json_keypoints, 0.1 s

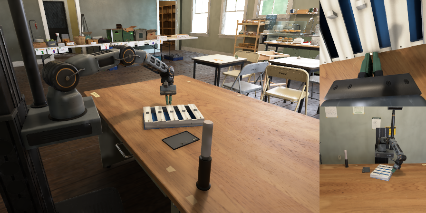R 612 149 52, -13 -42 -90, -94 34 -2, 6. Base. Camera 103 -921 514, 36 85 -38, 92 -39 -2
{"arm": {"points": [627.5, 199.0, 159.8, 624.1, 144.6, 52.1, 599.7, 153.5, 51.5]}, "base": [0.0, 0.0, 0.000]}

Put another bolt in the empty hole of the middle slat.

{"arm": {"points": [626.5, 199.0, 158.2, 620.3, 145.7, 50.5, 601.5, 152.5, 50.0]}, "base": [0.2, 0.0, 0.000]}
